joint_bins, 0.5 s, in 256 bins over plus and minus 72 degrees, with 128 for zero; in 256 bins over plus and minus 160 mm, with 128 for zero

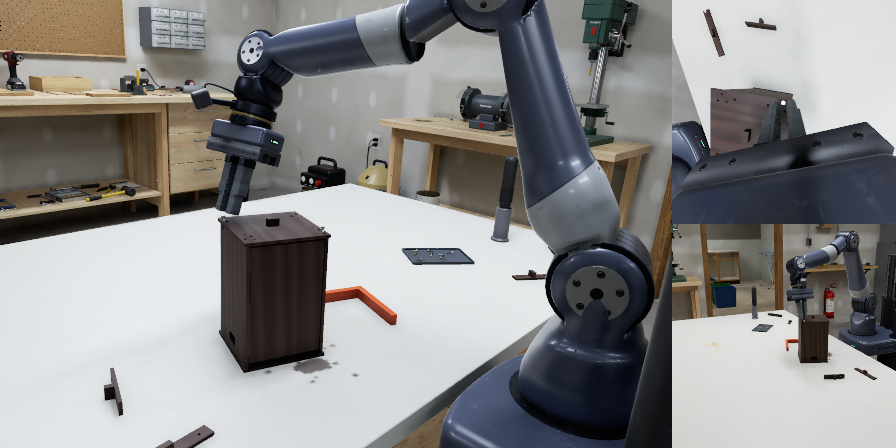R joints -16 32 69 19 75 -84, 532 207 217, -1 32 -95, 99 10 2, 12. Torso joints 405. Base. Camera -126 683 436, 65 -71 -29, -72 -69 6

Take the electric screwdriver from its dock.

128 127 126 128 131 129 28 128 128 128 128
